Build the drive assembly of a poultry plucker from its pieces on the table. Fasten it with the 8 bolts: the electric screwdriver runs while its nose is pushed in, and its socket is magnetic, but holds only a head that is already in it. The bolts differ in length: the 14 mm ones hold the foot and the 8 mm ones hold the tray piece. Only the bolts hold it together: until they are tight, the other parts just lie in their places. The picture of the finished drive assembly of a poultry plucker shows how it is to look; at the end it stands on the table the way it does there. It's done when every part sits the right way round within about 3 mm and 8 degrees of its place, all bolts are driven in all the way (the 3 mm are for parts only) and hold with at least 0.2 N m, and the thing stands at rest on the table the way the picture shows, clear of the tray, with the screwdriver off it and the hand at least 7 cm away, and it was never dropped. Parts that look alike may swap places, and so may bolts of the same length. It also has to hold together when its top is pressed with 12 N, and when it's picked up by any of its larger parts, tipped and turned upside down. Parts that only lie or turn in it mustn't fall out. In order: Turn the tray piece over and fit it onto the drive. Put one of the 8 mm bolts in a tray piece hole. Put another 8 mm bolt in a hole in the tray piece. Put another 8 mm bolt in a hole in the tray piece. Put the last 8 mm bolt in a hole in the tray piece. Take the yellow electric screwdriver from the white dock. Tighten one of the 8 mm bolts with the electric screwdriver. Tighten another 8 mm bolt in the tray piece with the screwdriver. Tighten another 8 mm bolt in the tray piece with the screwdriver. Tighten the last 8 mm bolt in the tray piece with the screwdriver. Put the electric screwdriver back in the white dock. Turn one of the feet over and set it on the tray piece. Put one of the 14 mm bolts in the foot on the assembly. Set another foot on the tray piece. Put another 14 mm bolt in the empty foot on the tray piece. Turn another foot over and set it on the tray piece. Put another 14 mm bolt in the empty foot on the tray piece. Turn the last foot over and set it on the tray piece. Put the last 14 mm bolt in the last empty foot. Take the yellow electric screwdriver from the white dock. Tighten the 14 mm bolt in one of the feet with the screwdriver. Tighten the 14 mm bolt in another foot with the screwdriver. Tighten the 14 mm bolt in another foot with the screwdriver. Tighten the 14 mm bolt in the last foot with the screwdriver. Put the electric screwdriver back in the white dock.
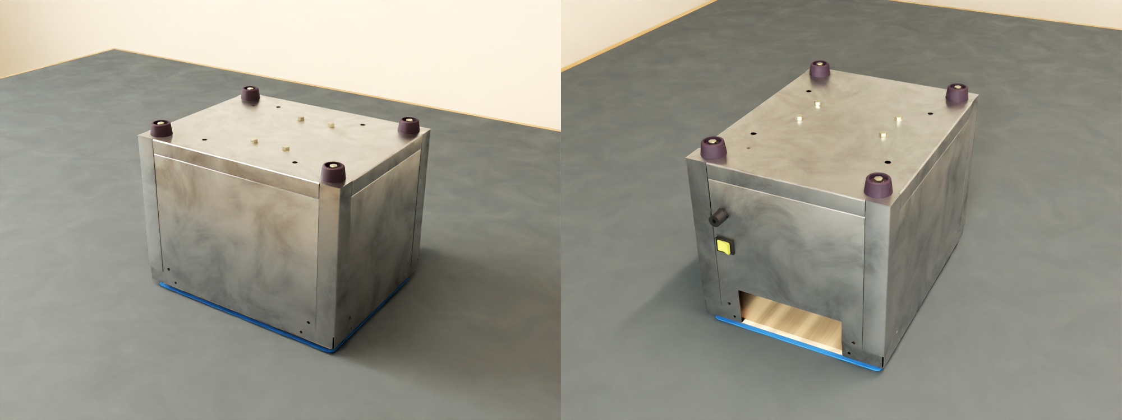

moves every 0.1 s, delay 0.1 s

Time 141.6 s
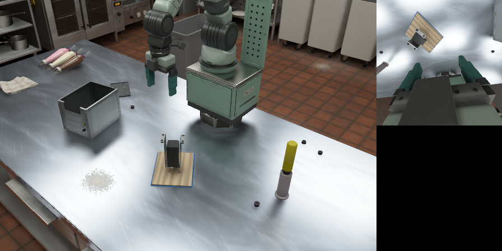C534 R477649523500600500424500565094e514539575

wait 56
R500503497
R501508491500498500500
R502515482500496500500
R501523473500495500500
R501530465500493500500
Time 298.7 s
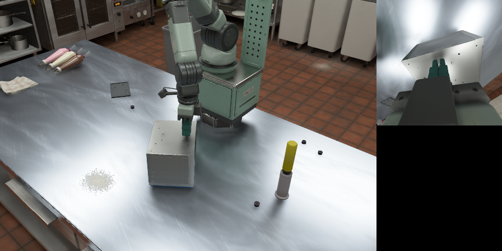C534 R499682503497600500484500401006e490558552

R500502500
hold
R500501501
R500501501
hold
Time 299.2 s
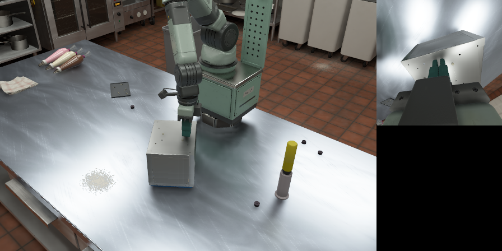C534 R499682503497600500484500401006e490559551

R500501500
hold
hold
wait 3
R500500501500494501500
R500501501500484501500
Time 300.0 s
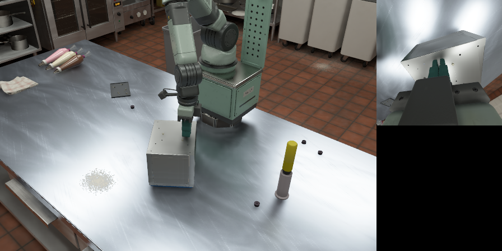C534 R499683503497600500485500401006e490559551

R499501503501472500500
R499501504501460500500
R498501504500452499500
R498501504500448499500
R497501504500446500500
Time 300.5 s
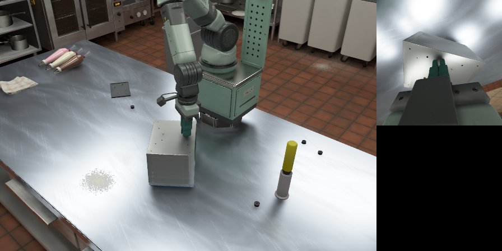C534 R498683505498600499550500413006e485561554

R496501503500446500500
R495501502500447500500
R496501501500451500500
R496502501500460500500
R497501500500471500500
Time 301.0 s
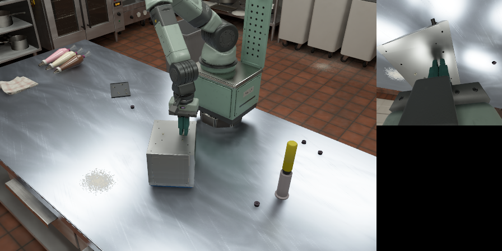C534 R496683506500600497600500496006e472567561

R499501500500489500500
R501501500501509500500
R503501500500528500500e509495494
R504501500500542500500
R504501499500551500500
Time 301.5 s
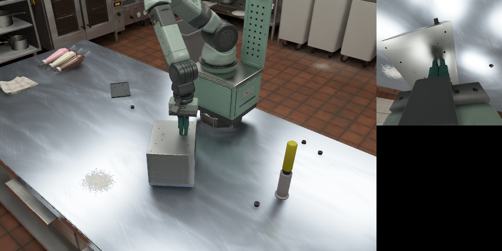C534 R497683506499600497598500482006e472567560

R504501498500554500500
R504501497500557500500
R503501497501556500500
R501501496501556500500
R500501496500556500500
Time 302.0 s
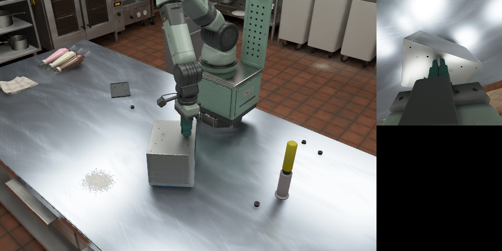C534 R499683504498600499528500404006e486560553

R499501496500556501500
R498502496500555501500
R497502496500555500500
R497501496500557500500
R496501497501557500500
